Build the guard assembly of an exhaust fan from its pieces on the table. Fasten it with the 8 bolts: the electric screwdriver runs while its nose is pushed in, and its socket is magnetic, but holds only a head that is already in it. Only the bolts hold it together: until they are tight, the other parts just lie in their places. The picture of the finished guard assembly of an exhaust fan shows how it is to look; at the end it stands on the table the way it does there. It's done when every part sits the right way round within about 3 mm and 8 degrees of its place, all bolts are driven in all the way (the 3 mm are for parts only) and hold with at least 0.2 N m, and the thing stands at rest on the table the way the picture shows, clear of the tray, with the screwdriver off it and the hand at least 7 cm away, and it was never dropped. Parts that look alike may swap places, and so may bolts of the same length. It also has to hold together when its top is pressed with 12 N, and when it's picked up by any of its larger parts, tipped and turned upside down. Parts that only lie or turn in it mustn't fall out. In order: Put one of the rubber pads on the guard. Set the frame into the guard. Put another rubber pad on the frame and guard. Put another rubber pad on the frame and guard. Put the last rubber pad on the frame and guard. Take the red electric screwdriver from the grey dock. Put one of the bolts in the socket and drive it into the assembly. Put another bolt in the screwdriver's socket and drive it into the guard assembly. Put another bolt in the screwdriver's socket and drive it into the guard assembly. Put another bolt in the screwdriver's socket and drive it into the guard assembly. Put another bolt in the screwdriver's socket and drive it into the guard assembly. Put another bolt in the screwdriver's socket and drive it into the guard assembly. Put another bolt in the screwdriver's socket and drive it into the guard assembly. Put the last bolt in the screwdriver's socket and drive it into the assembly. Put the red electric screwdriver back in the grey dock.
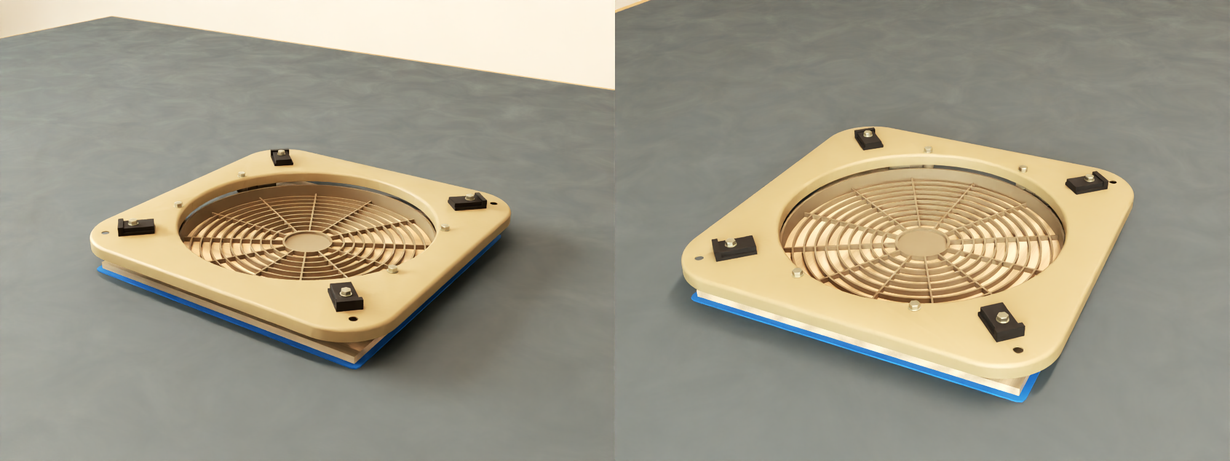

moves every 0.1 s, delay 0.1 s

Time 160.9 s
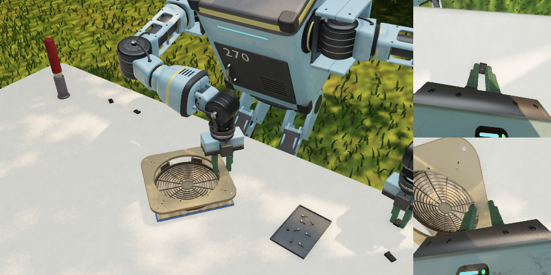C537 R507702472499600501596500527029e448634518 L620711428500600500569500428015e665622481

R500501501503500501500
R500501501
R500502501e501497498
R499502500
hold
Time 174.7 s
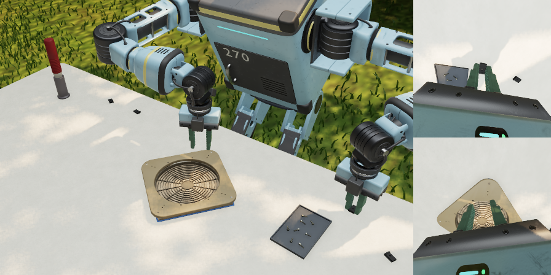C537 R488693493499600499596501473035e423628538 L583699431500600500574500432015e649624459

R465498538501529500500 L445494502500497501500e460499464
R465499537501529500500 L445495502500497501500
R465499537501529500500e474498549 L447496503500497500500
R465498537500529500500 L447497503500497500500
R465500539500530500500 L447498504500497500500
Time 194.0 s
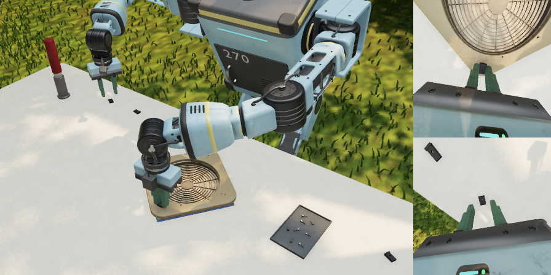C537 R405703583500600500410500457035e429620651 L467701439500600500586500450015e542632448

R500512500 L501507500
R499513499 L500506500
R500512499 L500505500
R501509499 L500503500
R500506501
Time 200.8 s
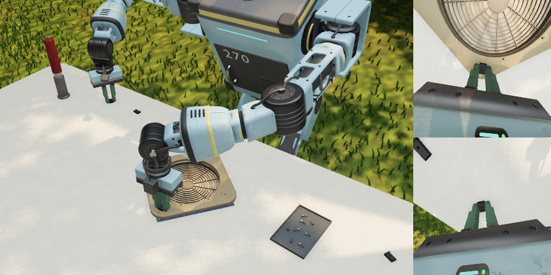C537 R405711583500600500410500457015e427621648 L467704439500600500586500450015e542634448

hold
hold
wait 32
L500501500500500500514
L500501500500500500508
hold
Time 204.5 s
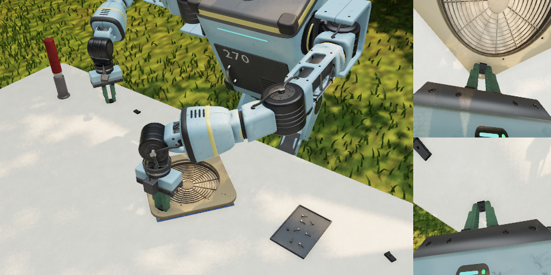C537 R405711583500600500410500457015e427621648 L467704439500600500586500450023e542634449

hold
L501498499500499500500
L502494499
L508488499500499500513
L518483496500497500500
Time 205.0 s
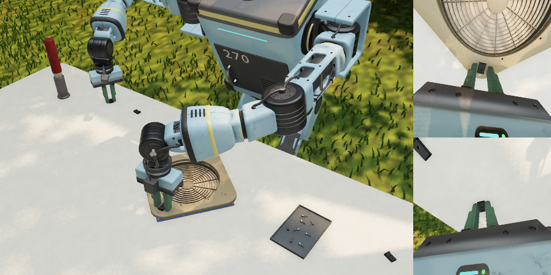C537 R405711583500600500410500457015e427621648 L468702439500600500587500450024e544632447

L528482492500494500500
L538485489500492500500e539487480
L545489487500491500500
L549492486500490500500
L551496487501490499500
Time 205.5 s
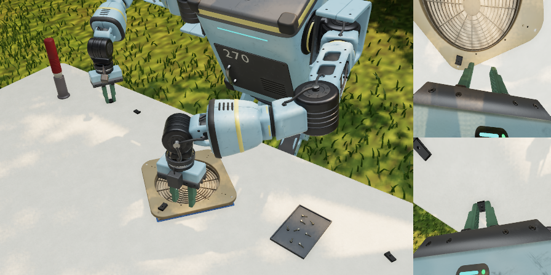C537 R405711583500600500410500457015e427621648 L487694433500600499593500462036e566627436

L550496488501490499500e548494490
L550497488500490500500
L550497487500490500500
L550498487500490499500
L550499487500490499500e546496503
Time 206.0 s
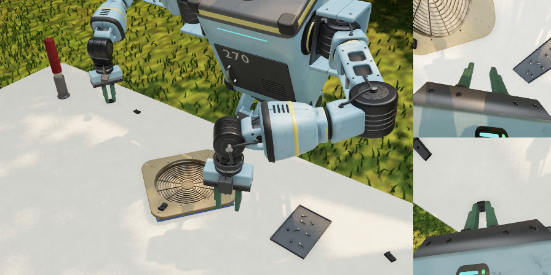C537 R405711583500600500410500457015e427621649 L515692426500600499598500481036e594625433

L550500487501490500500
L550500487501490500500
L549501487500490499500
L549502487500490499500e540497513
L549502487500490500500
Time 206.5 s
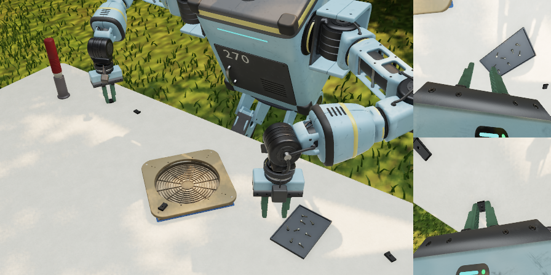C537 R405711583500600500410500457015e427621649 L543692419500600499600500500036e618624438

L549503487500490500500
L550504488500490499500
L550504488500490499500
L549505487500490500500
L549506487500490500500
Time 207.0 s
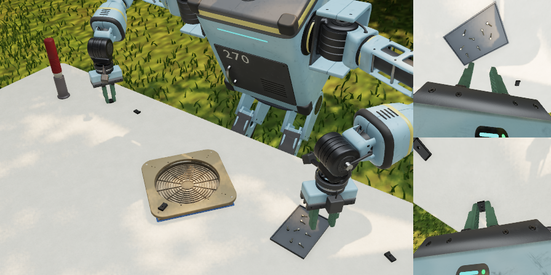C537 R405711583500600500410500457015e427621649 L570694412501600500598499520036e638625449

L549507487500490500500
L549508487500490500500
L546511488500491499500
L542513488500492499500
L534513490500493500500
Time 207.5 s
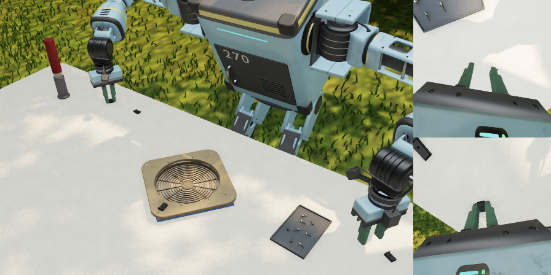C537 R405711583500600500410500457015e427621649 L596699404501600500593499537036e649625458

L523511494500495500500
L513508498500497500500
L505504499
L501501500
hold
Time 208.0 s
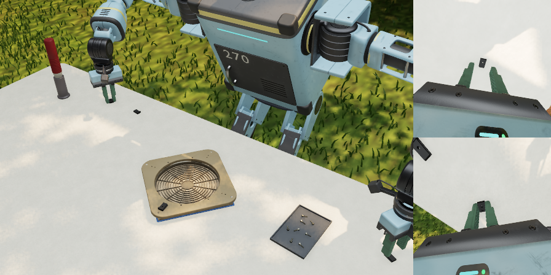C537 R405711583500600500410500457015e427621649 L605703402500600500590500543036e651625460

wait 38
L500501500
L500503501
L500506501
L500510501
L500512500
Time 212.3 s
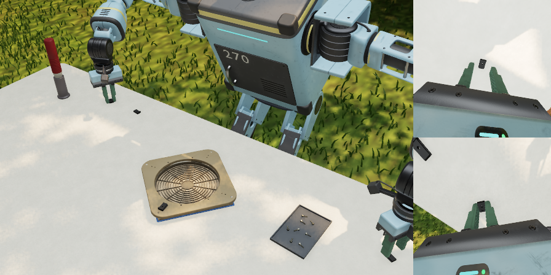C537 R405711583500600500410500457015e427621649 L605705402500600500590499543036e650626459

L501512500
L501509500
L500506500
L500504500
L500502500
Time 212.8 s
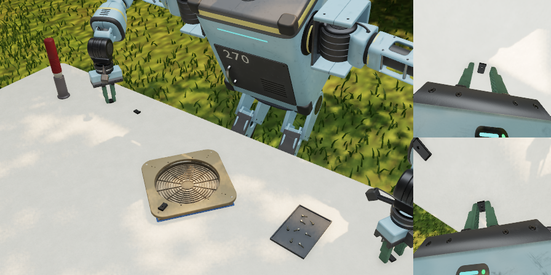C537 R405711583500600500410500457015e427621649 L606710403500600500590499543036e649626459

hold
L500500500500500500464
hold
hold
hold
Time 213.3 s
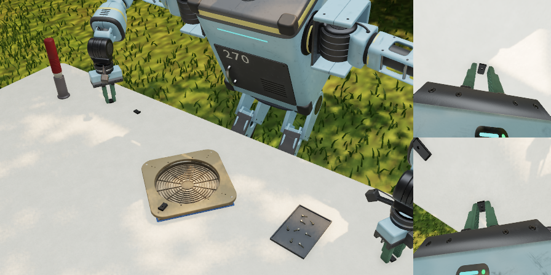C537 R405711583500600500410500457015e427621649 L606711402500600500590500543015e649626459

hold
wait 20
L499499500500501500500
L496494501500503500500
L491488504500506500500
L482482509500513499500
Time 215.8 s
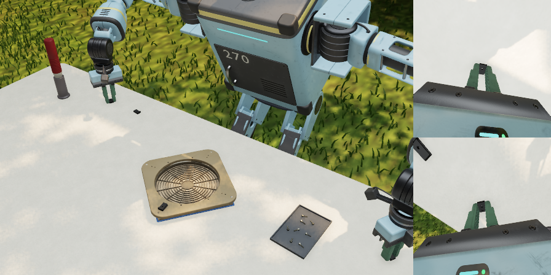C537 R405711583500600500410500457015e427621649 L604708403500600500592500539015e650626459

L473479513500521499500
L465482518500527500500
L460486521501531500500e491496490
L457490521501532500500
L457492521500532500500
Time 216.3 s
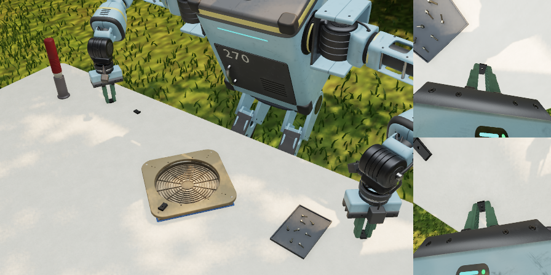C537 R405711583500600500409500457015e427621648 L584699413501600500599499488015e646625455

L457494522500532500500
L455492521501533500500e477498481
L455494520501533500500
L456496519500532500500
L457498520500532500500
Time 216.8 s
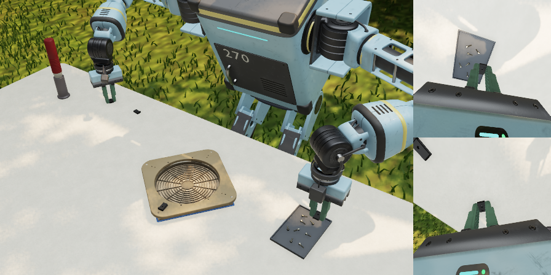C537 R405711583500600500410500457015e427621648 L560696425501600499573499432015e632625445

L456498521501532501500e466498481
L456498522501532501500
R500500500 L457498521500532500500
L457499521500532500500
L456501520500533500500
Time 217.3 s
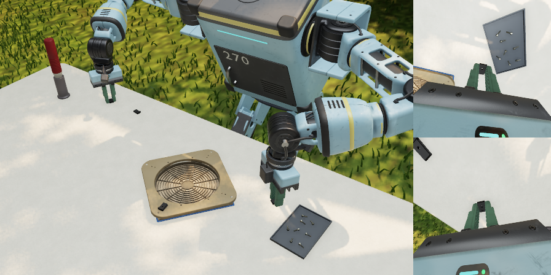C537 R405711583500600500410500457015e427622649 L536695437501600500520499402015e611625436

L456502520500533501500e455500491
L457504520500532501500
R500500500 L459507519500530500500
L463510519500527500500
L472509515500521501500
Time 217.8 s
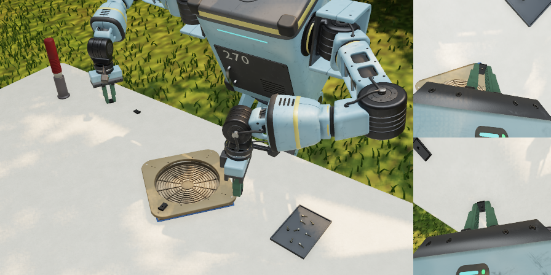C537 R405711583500600501410501457015e427622649 L513698448501600499462500408015e587627433

L483509509500513501500
L492505504500506500500
hold
L500500500
hold
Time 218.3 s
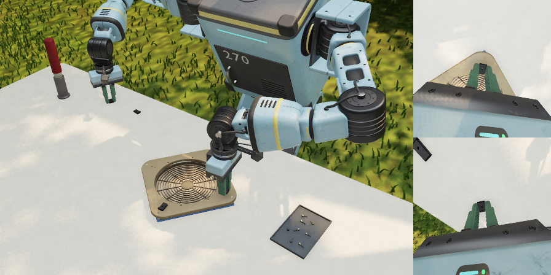C537 R405711583500600500410500457015e427622649 L509701450500600499450500413015e581629433

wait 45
L500503500
L501506501
L501507501e499500501
L500506500
L500504499
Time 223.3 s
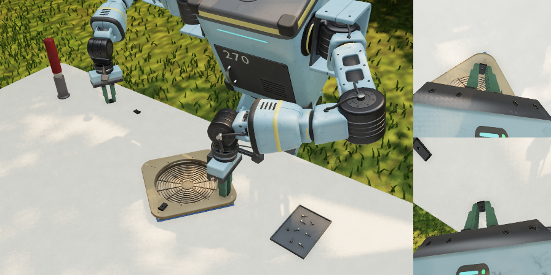C537 R405711583500600500410500457015e427621648 L509703450500600499451500413015e581629434

L501503500
hold
L500501501
hold
hold
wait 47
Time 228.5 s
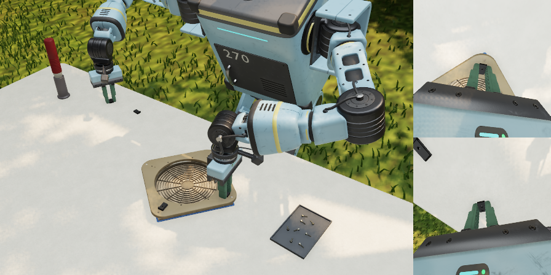C537 R405711583500600500410500457015e427621648 L509704450500600499451500413015e581629434

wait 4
L500500500
hold
hold
hold
L500501500500500500514
L500501500500500500508
hold
hold
L500500500
R502495498 L500496500
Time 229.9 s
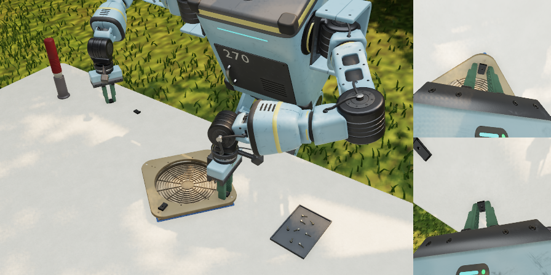C537 R405711583500600500410500457015e427621648 L509704450500600499451500413023e581629434

R504489495498499499500 L500491500501499500513
R509482486495498498500 L499482501505495498500
R516476476492497496500 L499474502509490496500
R520474467490496494500 L498471504514486494500
R524475460488496493500e496505496 L496472505519482493500
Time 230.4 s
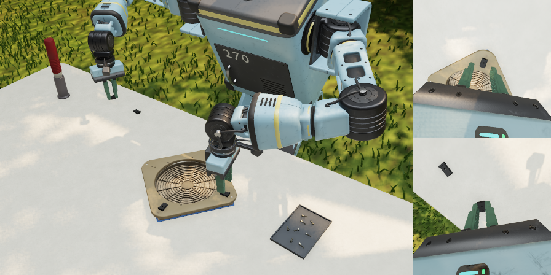C537 R412701573506599490411500453015e428620649 L508693451505599513463514408036e581626434

R526476455486495492500 L494474505522479494500e497498500
R527477455486495491500 L493476506523479496500
R527479453486495491500 L492477505523479498500
R528483453486494491500 L492481505523479499500
R528482452485494491500 L490480504523479501500
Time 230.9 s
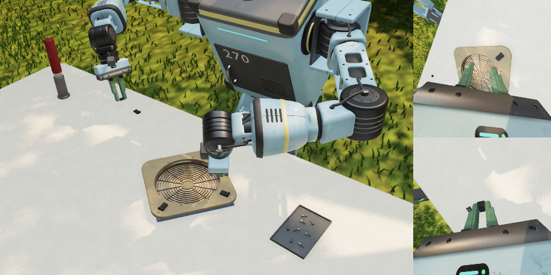C537 R426689548523591466417501445015e421622642 L504680454498584555502555416036e582628434

R529482452486495490500 L490480504523479503500
R529482453486495489500 L490480504523479505500
R529481454486495489500 L489479502523479507500e522512501
R530481455487495490500e484503469 L488479501522479509500
R530481455487495490500 L487480501521478510500
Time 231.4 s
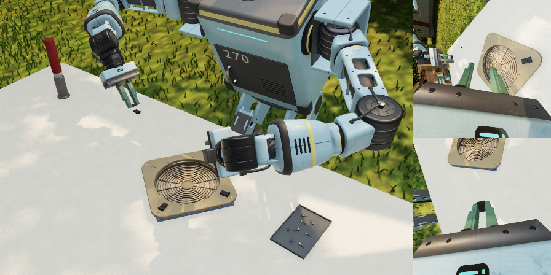C537 R443678522544573448423501436015e412625626 L498668456464552577521586453036e592635434

R529481455487495489500 L486481501520479512500
R528483455487494488500e487507461 L486482500519479514500e526534510
R528482455487494488500 L486481499517479515500e524542515
R528482455488495488500 L487482499515480515500e519545519
R529483456488495488500 L490485500512484513500e512537518
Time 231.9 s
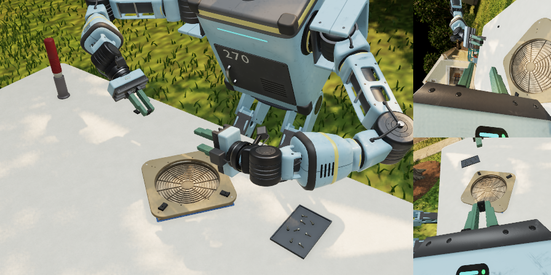C537 R458668497563548439431501428015e405629604 L491658456426512567509599491036e605653441

R529483458488495488500 L492491501508489509500e506529514
R528482457489496488500 L495495500504494505500
R529482456490496488500 L498498500
R530483456490495488500e514538454 L500499501
R529486459490495488500
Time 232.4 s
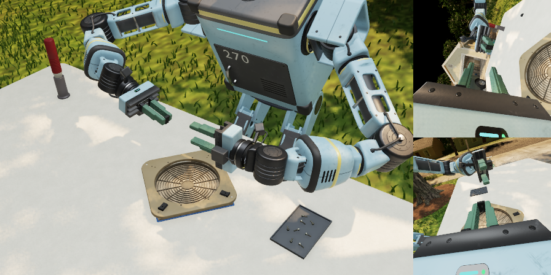C537 R475658472577520440438500421015e408645579 L488655456419501559501600500036e607660444

R522490469493497491500e520536467
R515493480496499494500
R508496490498499497500
R503499496499500499500
hold
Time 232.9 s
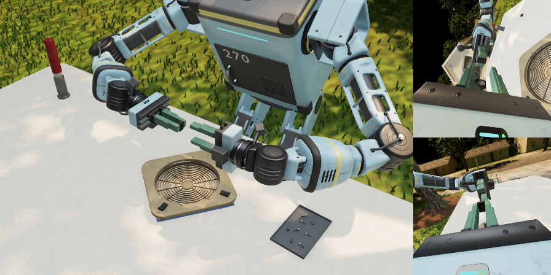C537 R482655462581507441441500419015e414656568 L488655456419501559501600500036e607660444

hold
hold
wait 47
L497500502
L494499505e494507502
L490499509
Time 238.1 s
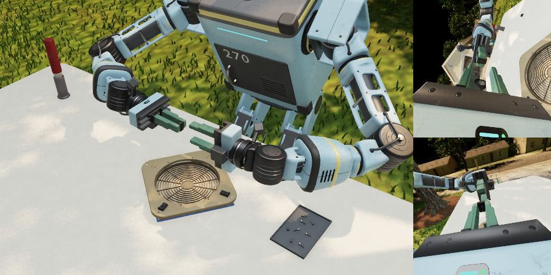C537 R482655462580507441441500419015e414656568 L487655457419501559501600500036e606662445

L488500511e489509503
L488499510
L489500508
L492500506
L496500503
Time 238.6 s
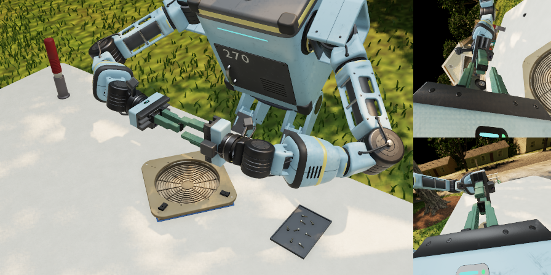C537 R482655462580507441441500419015e414656568 L481655462419501559501600500036e601664445

L498500501
hold
L500500500
L500499500500500500464
hold
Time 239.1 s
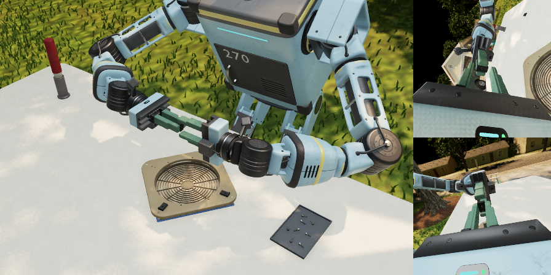C537 R482655462580507441441500419015e414656568 L481655463419501559501600500032e600664445

L500500500
hold
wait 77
R500500500500500500521
hold
hold
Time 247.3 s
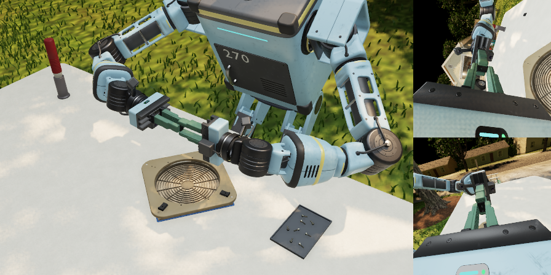C537 R482655462580507441441500419025e414656568 L481655463419501559501600500023e600664445

hold
R499500500
R495500503
R489500507
R483499511
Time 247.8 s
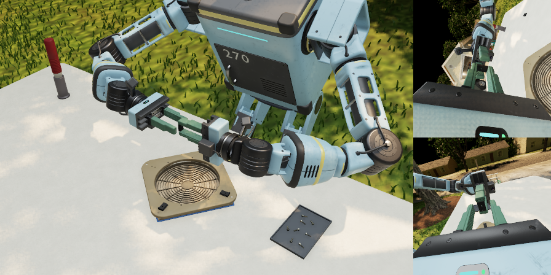C537 R480655463580507441441500419036e413656570 L481655463419501559501600500023e600665445

R480498514
R483498514
R488498510
R493498505
hold
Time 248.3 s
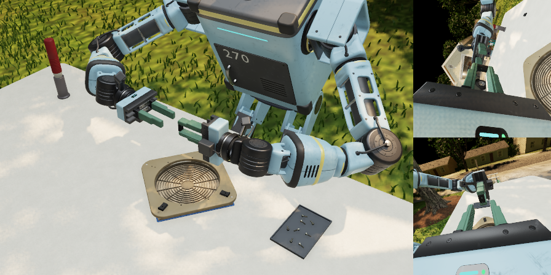C537 R472654469580507441441500419036e412655577 L481655463419501559501600500023e600665445

hold
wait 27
L501500499
hold
L501500499
L501500499
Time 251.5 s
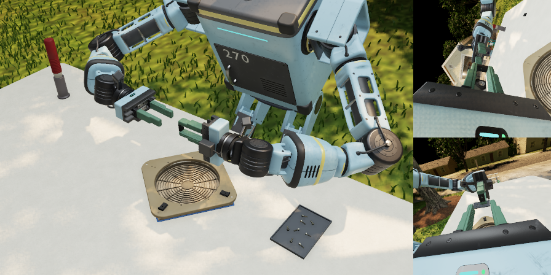C537 R472654469580507441441500419036e412655577 L481655462419501559501600500023e600664445

hold
hold
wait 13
B500503500
B500510500
B501518500
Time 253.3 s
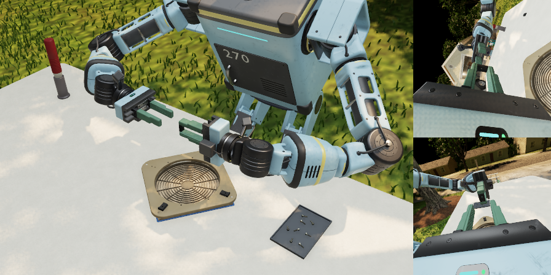C537 R472654469580507441441500419036e413655576 L482655462419501559501600500023e602664444

B501524500
B501526500
B500524500
B500518500
B500509500
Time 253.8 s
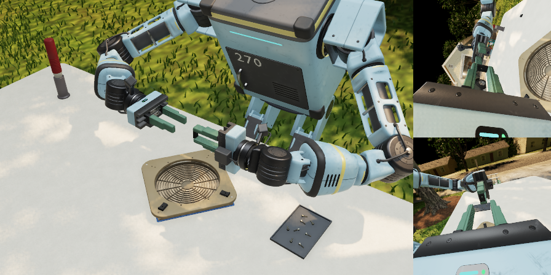C537 R483654461580507441441500419036e423655569 L492655454419501559501600500023e612664437

hold
hold
hold
hold
L501500499
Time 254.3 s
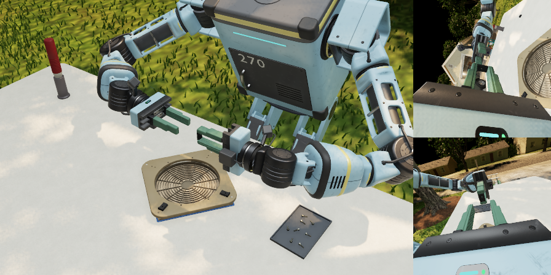C537 R483654461580507441441500419036e423655569 L493655453419501559501600500023e612664437

hold
hold
hold
hold
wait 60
Le499504502
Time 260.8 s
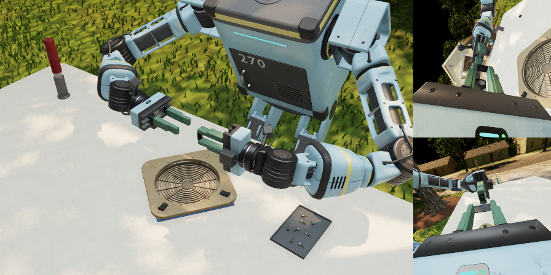C537 R483654461580507441441500419036e423655569 L493655453419501559501600500023e612664436

Le497511506
Le494517510
Le493519512
Le492519513
Le490519514
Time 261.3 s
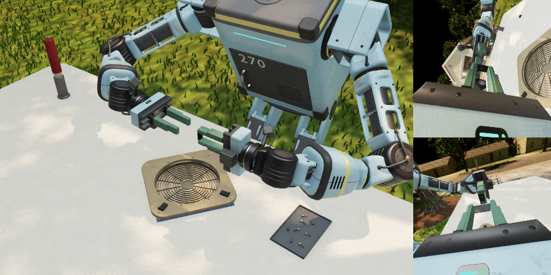C537 R483654461580507441441500419036e423655569 L493655453419501559501600500023e609673442

R498502503501500501500 L497503502499500498500e491512509
R495505510503500503500 L493507504496499494500
R491508520505501507500 L486512510491499488500
R487512531508501511500 L479519516486499481500
R482515539510501514500 L474524519484498476500
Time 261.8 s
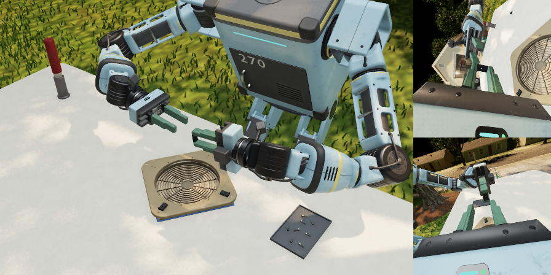C537 R480657469578519441440500420036e420649577 L487660457421522557518597487023e604670439

R478518544511501515500 L472527521482497474500
R477519546512501515500 L472529521481498473500
R477520546512501516500 L472529519482498472500
R477520546512501516500 L472529518482497472500
R478520546513501515500 L473529518482497473500
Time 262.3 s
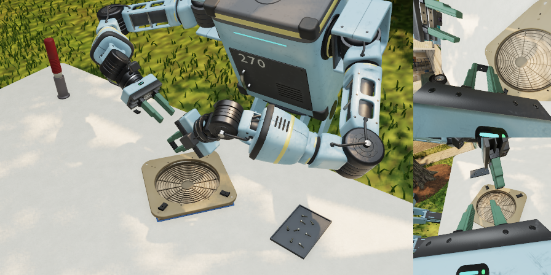C537 R468668494566553447438500422036e418634599 L472676469444575537563567460023e576652434

R478520546513502515500 L474530518482497473500
R477520546513502515500 L476532518482497472500
R477519545512501515500 L479533518484498474500
R478518543512501514500 L482533516486498477500
R479518543512501514500 L486529513489498482500
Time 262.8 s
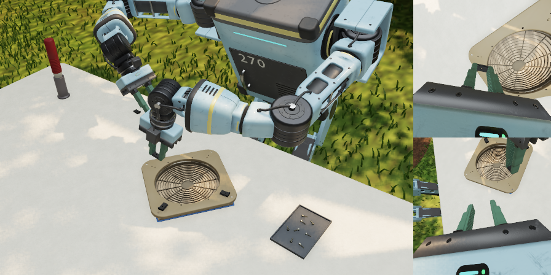C537 R455679519546580461435500424036e424627617 L459694478488599507585514450023e540641454

R478518545513501514500 L490522510493499488500
R477519546513501514500 L494515506496500494500
R477520546513501514500
R478521545513501514500 L500502500500500499500
R478522544513501514500e513494518
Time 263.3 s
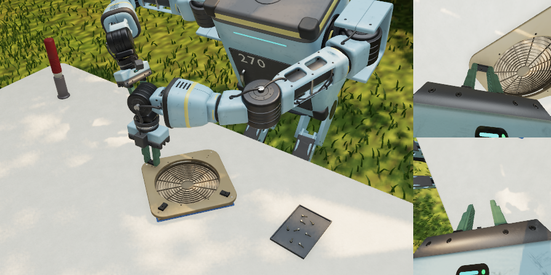C537 R443689544521596482433501426036e431621630 L456701481500600499587499450023e532641465

R479524543512501514500 Le500498499
R481525538511501512500e509497512
R484523531509501510500 L499498500e500496501
R489520520506501506500e502502503
R493512511503501504500
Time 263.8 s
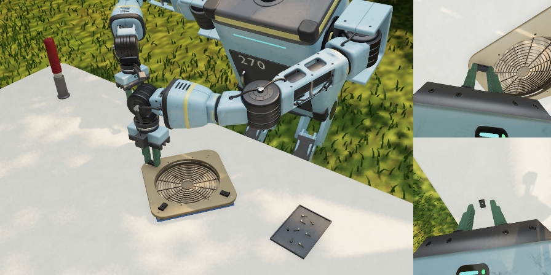C537 R433702563501600499431500428036e435618635 L456700481500600499587499450023e531640465

L501503500500500500500
hold
R500500500 L500500500
hold
hold
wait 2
